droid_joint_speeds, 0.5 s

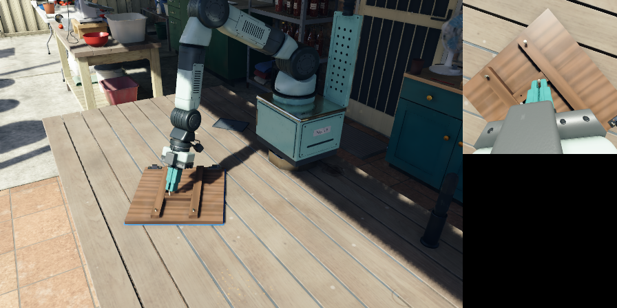R joints 8 55 10 113 -24 -9 -9, 507 18 51, 36 19 -91, 50 -87 1, 6. Camera 830 963 729, -43 -75 -49, -87 50 0

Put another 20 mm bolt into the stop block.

[0.00, 0.02, -0.01, -0.01, 0.00, -0.01, 0.00, 1.00]
